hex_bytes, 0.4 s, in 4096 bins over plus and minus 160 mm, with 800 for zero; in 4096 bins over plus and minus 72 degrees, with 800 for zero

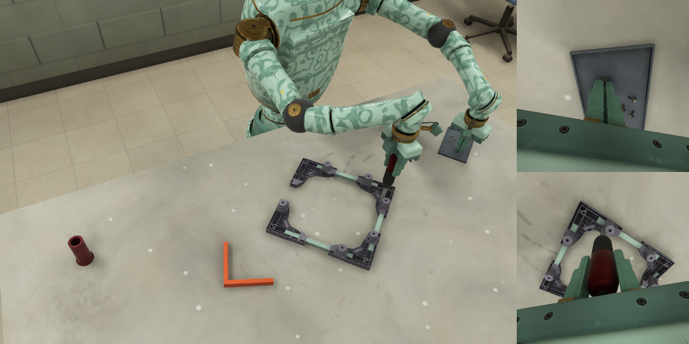R 373 908 816, -1 100 -1, 36 0 -93, 32. L 691 1071 1051, 0 100 0, -67 0 74, 2. Base. Camera 1086, 0 75 66, 100 0 0

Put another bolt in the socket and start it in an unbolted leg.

800800800800800800FFF7FE8156C4800800800FFF800800800
